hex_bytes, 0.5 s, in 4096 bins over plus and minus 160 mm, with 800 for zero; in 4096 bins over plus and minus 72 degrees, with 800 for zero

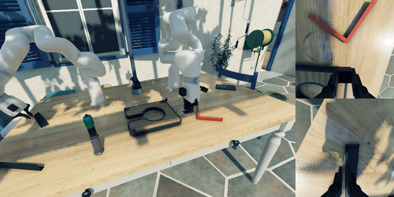R -828 431 725, 27 91 30, 61 -41 68, 10. L 192 387 617, 0 100 0, 34 0 -94, 29. Camera 487, -4 46 89, 100 8 0

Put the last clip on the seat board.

800800800800800800E255D47CD9A4801802866FFF
